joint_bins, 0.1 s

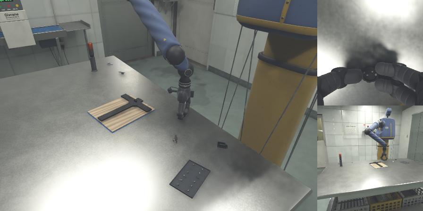R joints 68 40 -125 117 -50 -36 -58, 424 -207 4, 0 1 -100, -80 -60 0, 20, tips 0 -24 158, 15 18 160, -15 19 160. Torso joints 935. Base. Camera 1065 495 669, -48 -69 -54, -82 57 0

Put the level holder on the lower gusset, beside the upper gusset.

128 128 128 128 128 128 128 7 128 128 128 128 128 128 128 128 128 128 128 128 128
